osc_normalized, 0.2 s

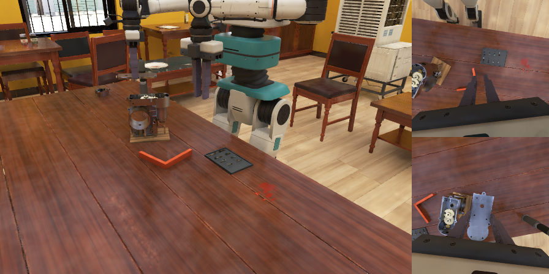R 504 -180 226, 3 -2 -100, -48 -88 0, 58. L 497 201 232, -1 0 -100, -13 99 0, 21. Base. Camera 1152 904 553, -62 -65 -44, -72 69 1

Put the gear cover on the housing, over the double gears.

[-0.007, 0.225, 0.026, 0.012, 0.019, -0.068, 0.25, 0.000, 0.000, 0.000, 0.000, 0.000, 0.000, 0.67, 0.000, 0.000, 0.000]
